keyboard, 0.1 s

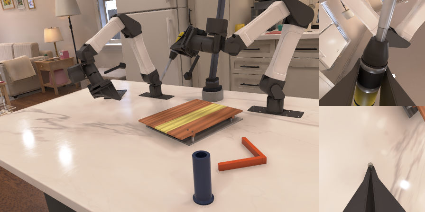R -209 329 1125, 45 79 -41, 12 -51 -85, 2. L 50 145 1111, -61 -10 79, -60 -59 -53, 32. Camera 411, -3 32 95, 100 10 0

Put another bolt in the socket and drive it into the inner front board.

R> d19 r5 s12 q1 l3 x2 L> x5
